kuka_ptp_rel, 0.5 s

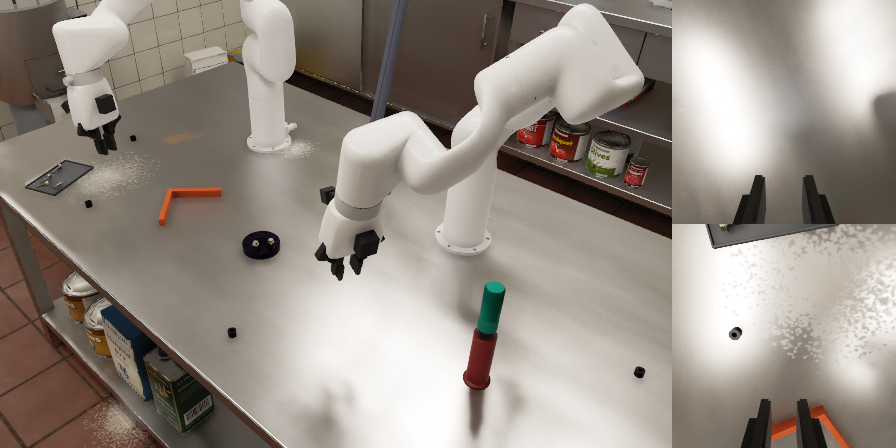R joints -17 3 3 128 10 51 57, 500 -411 146, 1 15 -99, -98 -21 -4, 19. L joints 81 -39 -78 132 -30 64 -89, 455 330 166, -8 -20 -98, -93 35 0, 27. Camera 1080 887 861, -59 -55 -59, -68 73 0

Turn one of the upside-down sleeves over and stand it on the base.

R: PTP_REL {A1 -4.13, A2 4.92, A3 -3.88, A4 -3.23, A5 8.71, A6 -0.61, A7 5.20}
L: PTP_REL {A1 5.14, A2 -2.30, A3 -8.24, A4 -0.16, A5 7.47, A6 -9.83, A7 9.33}
L: GRIP(27.5)
